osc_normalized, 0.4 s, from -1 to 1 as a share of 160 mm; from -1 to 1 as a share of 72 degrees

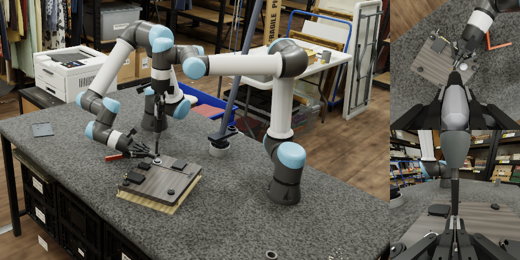R 422 -39 119, -49 85 -22, 87 50 1, 2. L 409 -20 324, 0 0 -100, -54 -84 0, 32. Camera 1482 1122 1032, -67 -59 -44, -69 72 9

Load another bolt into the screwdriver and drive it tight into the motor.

[0.000, 0.000, 0.000, 0.000, 0.000, 0.000, 1.00, -0.004, 0.000, 0.004, 0.001, 0.001, -0.242, 0.48]
